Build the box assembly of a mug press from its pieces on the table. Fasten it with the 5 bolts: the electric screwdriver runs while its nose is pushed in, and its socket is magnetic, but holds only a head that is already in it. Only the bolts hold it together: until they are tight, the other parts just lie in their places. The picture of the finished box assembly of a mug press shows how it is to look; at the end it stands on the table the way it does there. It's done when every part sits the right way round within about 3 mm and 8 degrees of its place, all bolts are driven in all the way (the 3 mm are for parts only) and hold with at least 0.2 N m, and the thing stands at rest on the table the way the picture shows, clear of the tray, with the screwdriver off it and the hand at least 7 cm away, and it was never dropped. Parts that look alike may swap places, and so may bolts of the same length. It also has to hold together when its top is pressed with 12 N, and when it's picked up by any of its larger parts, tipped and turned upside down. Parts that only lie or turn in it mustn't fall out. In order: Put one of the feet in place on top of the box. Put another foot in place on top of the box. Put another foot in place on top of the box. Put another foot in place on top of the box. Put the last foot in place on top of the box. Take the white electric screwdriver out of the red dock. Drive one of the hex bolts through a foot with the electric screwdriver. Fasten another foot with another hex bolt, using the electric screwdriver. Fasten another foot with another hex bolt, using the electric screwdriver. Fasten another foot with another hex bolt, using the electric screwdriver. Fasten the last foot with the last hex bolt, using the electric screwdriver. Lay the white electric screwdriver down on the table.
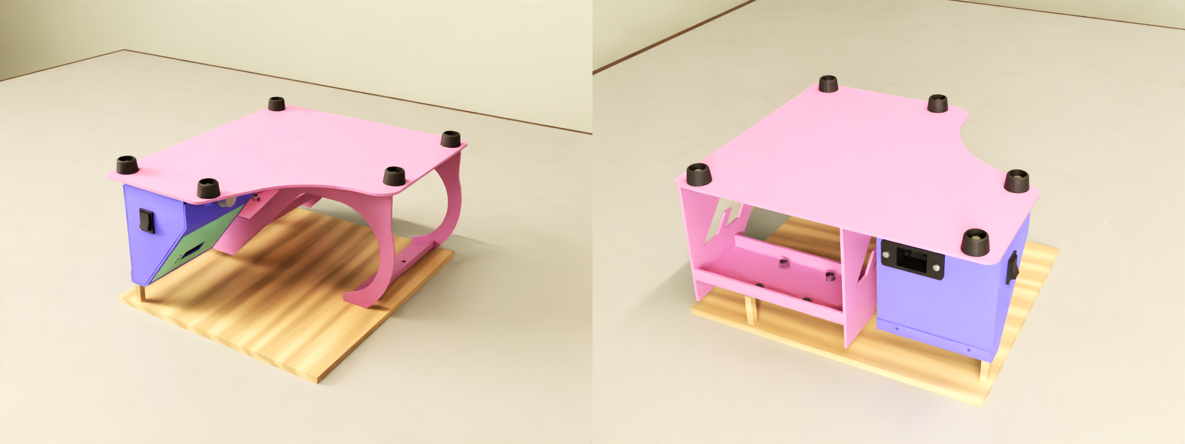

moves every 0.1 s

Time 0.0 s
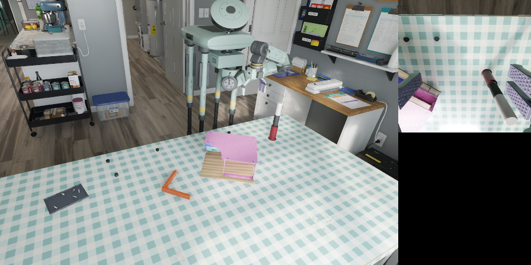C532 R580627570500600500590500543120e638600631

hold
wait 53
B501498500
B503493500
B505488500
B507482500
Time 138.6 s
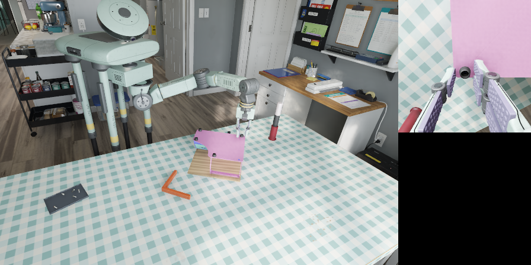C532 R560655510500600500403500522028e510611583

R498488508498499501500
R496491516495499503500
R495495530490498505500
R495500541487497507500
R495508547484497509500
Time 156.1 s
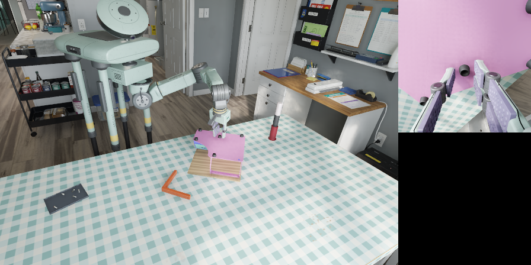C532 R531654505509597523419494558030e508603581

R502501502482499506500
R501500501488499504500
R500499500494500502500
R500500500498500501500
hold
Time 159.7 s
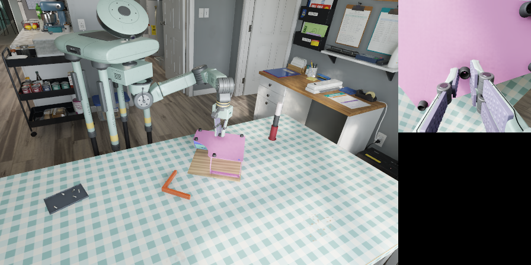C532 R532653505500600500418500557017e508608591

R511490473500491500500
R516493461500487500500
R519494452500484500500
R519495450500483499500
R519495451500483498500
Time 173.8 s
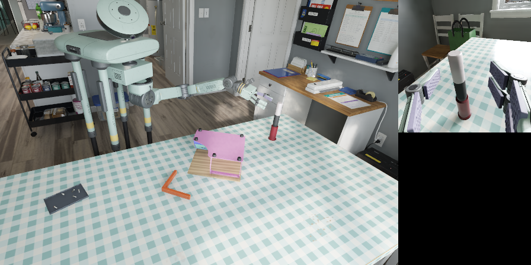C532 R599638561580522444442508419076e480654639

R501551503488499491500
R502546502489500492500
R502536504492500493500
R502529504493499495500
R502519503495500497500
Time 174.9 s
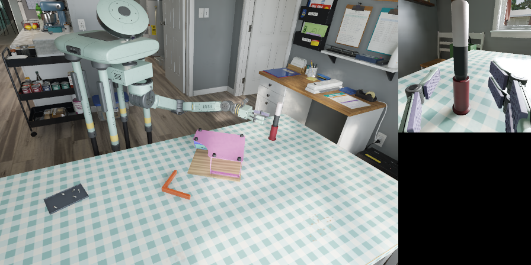C532 R600660563582500443443500418076e470681634

Re501487507
Re501470516
R500500500e502462518
Re503465515
Re503472511
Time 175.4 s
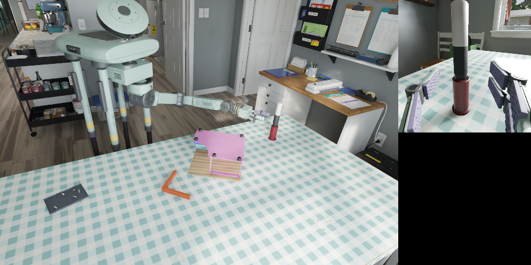C532 R601660562582500443443500418076e471667640

hold
Re501487503
hold
hold
hold
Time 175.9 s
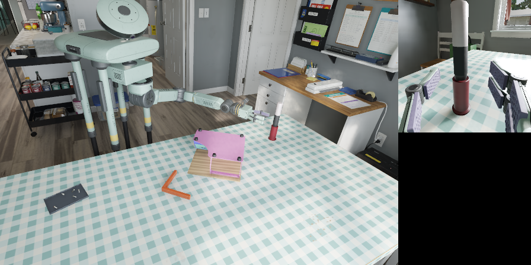C532 R600660563582500443443501418076e472661642

hold
hold
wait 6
Re501493502
hold
hold
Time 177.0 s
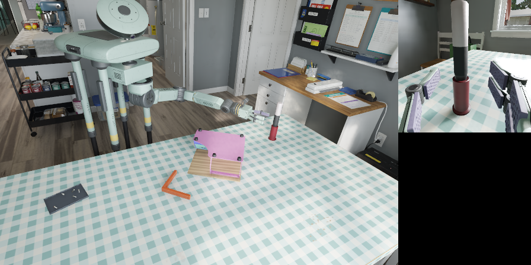C532 R601660563582500443443501418076e472660642

hold
hold
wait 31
R502500500500500500480
R509500497
R516500494500500500468
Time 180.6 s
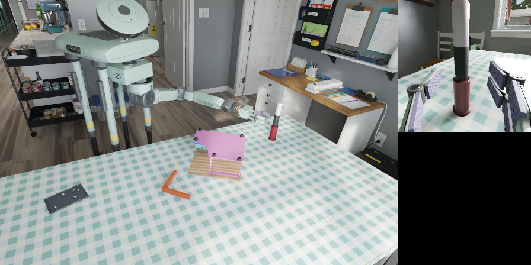C532 R602660562582500443443500418069e473659642

R519500492
R520500491
R519499491
R515499492
R512500492
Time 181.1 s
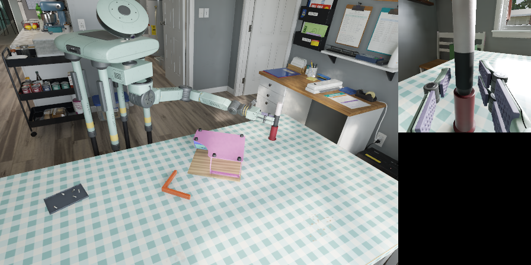C532 R612660557582500443443501418044e483656636

R511501493
R506501496
hold
hold
R500500500500500500460
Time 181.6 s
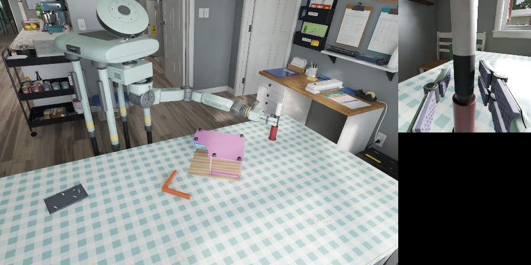C532 R615660555582500443443500418044e485656633

R500500499500500500460
R500500499500500500460
R500500500500500500461
hold
hold
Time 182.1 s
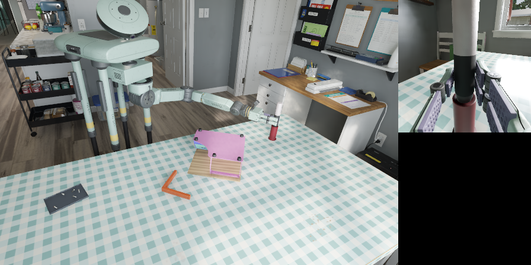C532 R615660555582500443443501418031e485656633

hold
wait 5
R500499499
R499495499
R499488499
R499477499
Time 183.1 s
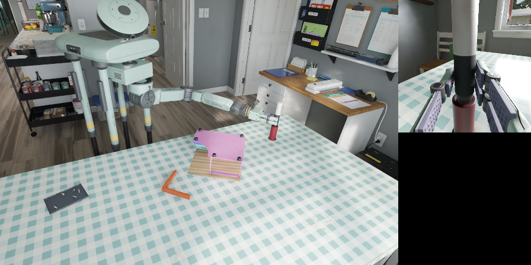C532 R615659555582501443443500418030e485655634

R500469500
R501465502
R502465502
R501465500
R500469499
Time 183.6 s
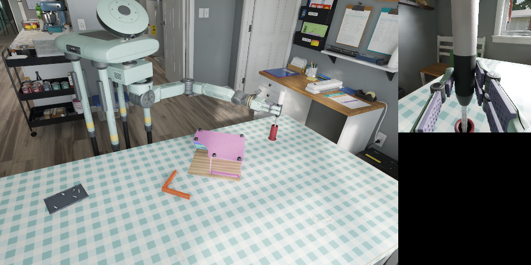C532 R615643555582501443443500418030e486642635

R499476500
R499484500
R500492500
R500497500
hold
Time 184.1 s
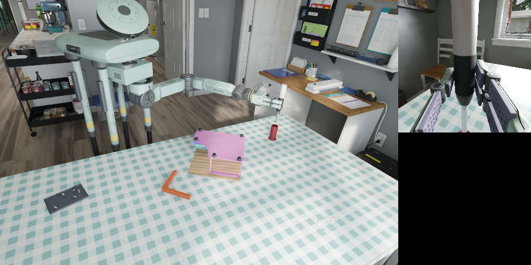C532 R615634555582501443443500418030e486636635

hold
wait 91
R500498500
R500495500
R500491500
R499487500
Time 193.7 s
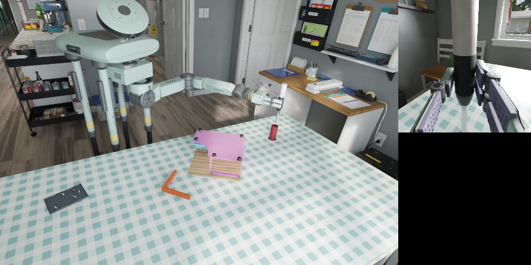C532 R615633555582501443443500418030e486635635

R499484500
R499486500
R499490500
hold
hold
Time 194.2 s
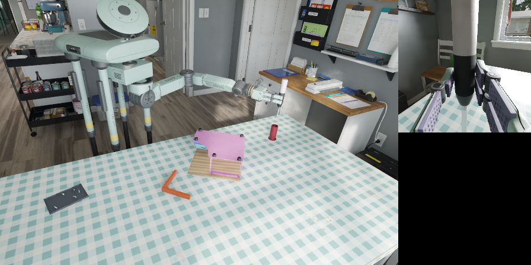C532 R615627555582501443443500418030e486630635

hold
hold
hold
B498498500
B494494500
R499498500 B488487500
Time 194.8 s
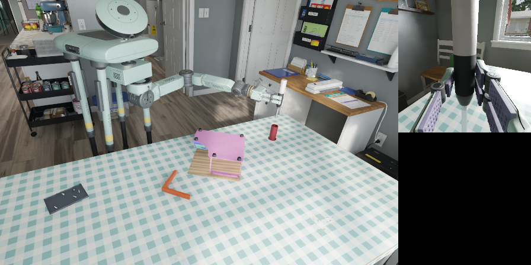C532 R612627554582501443443500418030e485630635

B481480500
B475475501
B470470501
B467466500
B463462500
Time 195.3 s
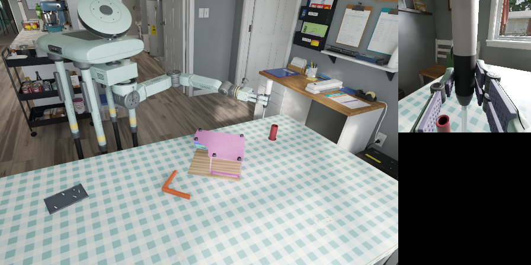C532 R591627551582501443443501418030e465629631

B462460501
B461459501
B461459501
B461460500
B463462500
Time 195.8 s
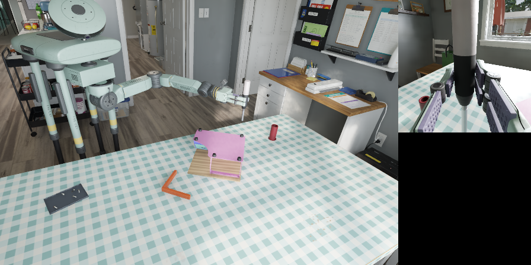C532 R561627545582500443443501418030e435630625

B466466501
B470469501
B475474500
B480479500
B486485500
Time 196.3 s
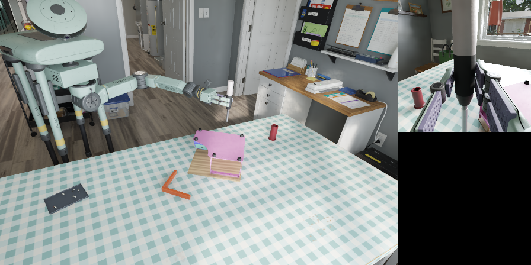C532 R542627542583501444444501417030e414630621

B492492500
hold
hold
hold
hold
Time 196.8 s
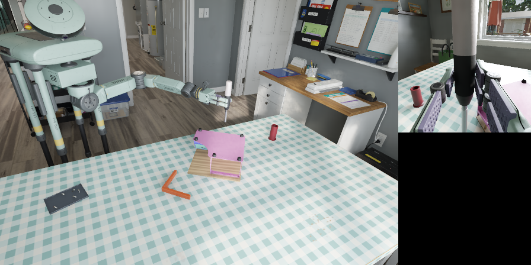C532 R540627541583501444444500417030e411630621

hold
hold
hold
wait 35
R497496496501500500500
R492492491503501500500
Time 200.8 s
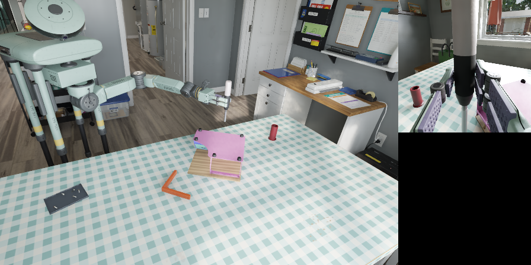C532 R539626540582501443443501418030e411630621

R485488484506501501500
R478485477508502502500
R470488467511503503500e495477501
R463493459513504503500
R459497455513505503500e497475497
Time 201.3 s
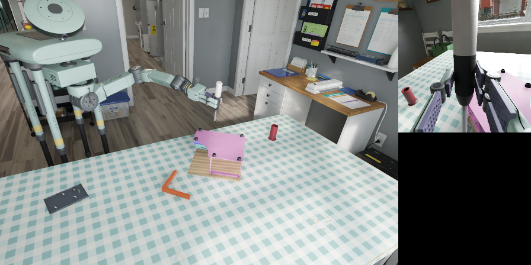C532 R523621524579516441439515422030e409622622

R459500456513506503500
R459501457513506503500e497467491
R459503457512506503500
R458504458512507504500e503479489
R457503460511507504500e506486490
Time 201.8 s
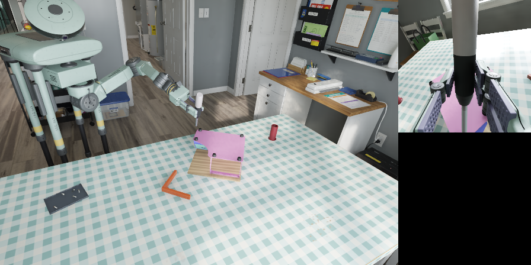C532 R500623502571534439430529435030e408608617

R457505463511508504500e509494489
R456508462511508504500e512497487
R456510461510508504500e516501484
R455509459509508504500e519500480
R456510461508509505500e522504478
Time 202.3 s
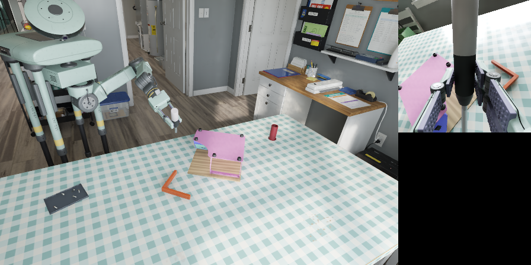C532 R475627482559551438420535452030e415606609

R456511463508509505500
R455512463508508505500e521499473
R455513462507508505500e523505468
R456513463506509506500
R453513464506509506500
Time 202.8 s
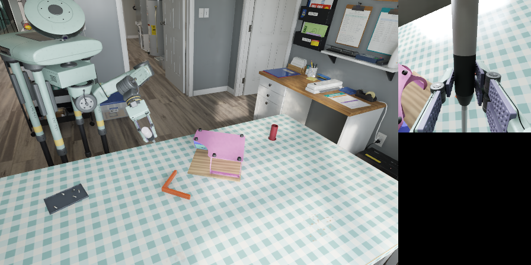C532 R452634465545564438411533468030e426606593

R453512466506509505500e517498464
R454513467506510505500e521510461
R454513467505510506500
R452513467505510506500
R451512468505510505500
